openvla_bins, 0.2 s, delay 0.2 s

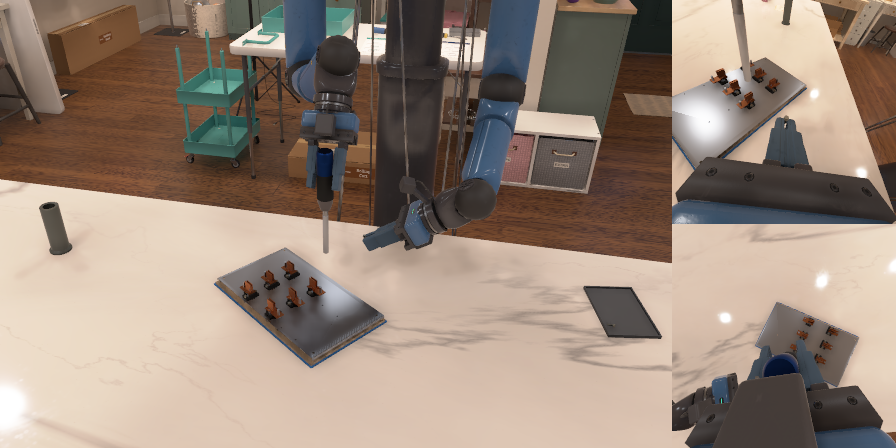R -21 -73 1059, -11 99 0, -97 -11 21, 35. L 71 34 1192, -82 35 45, 24 -50 83, 3. Camera 747, 0 -85 -52

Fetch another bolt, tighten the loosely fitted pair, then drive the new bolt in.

146 114 134 128 128 128 1 128 128 128 128 128 128 15
